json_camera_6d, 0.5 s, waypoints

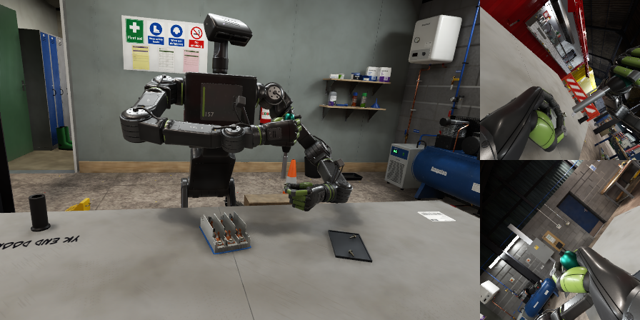R 178 -117 898, 58 -26 77, 81 7 -59, 0, tips 35 64 103, 20 37 68, 5 37 68, -9 33 63, -22 31 61. L 134 88 898, -98 -15 14, 17 -24 96, 0, tips 18 -39 105, 19 -53 107, 7 -45 63, -10 -43 56, -22 -42 51. Base. Camera 441, 6 -97 -25
{"right": {"position": [0.178, -0.117, 0.898], "rotation": [-0.098, -0.964, -0.246, 0.805, 0.068, -0.589], "gripper": 0.000, "thumb": [0.035, 0.064, 0.103], "index": [0.020, 0.037, 0.068], "middle": [0.005, 0.037, 0.068], "ring": [-0.009, 0.033, 0.063], "little": [-0.022, 0.031, 0.061]}, "left": {"position": [0.134, 0.088, 0.898], "rotation": [0.106, -0.960, -0.258, 0.175, -0.238, 0.955], "gripper": 0.000, "thumb": [0.018, -0.039, 0.105], "index": [0.019, -0.053, 0.107], "middle": [0.007, -0.045, 0.063], "ring": [-0.010, -0.043, 0.056], "little": [-0.022, -0.042, 0.051]}, "base": [0.000, 0.000, 0.000]}

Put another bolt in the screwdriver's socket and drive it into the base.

{"right": {"position": [0.178, -0.117, 0.898], "rotation": [-0.093, -0.967, -0.239, 0.805, 0.068, -0.589], "gripper": 0.000, "thumb": [0.034, 0.064, 0.102], "index": [0.021, 0.046, 0.057], "middle": [0.006, 0.045, 0.055], "ring": [-0.011, 0.044, 0.054], "little": [-0.022, 0.041, 0.049]}, "left": {"position": [0.127, 0.079, 0.897], "rotation": [0.110, -0.960, -0.257, 0.179, -0.235, 0.955], "gripper": 0.000, "thumb": [0.020, -0.056, 0.095], "index": [0.023, -0.035, 0.092], "middle": [0.007, -0.045, 0.063], "ring": [-0.010, -0.044, 0.056], "little": [-0.022, -0.042, 0.051]}, "base": [0.000, 0.000, 0.000]}
